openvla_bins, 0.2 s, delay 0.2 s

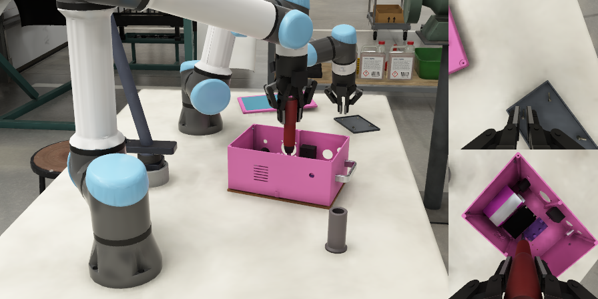R 161 -89 1457, 2 92 38, 93 -15 33, 37. L 406 -145 2019, 12 77 63, 95 10 -30, 10. Camera 690, -2 -92 -38

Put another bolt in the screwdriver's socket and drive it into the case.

128 131 129 128 128 128 82 129 132 130 128 128 128 29
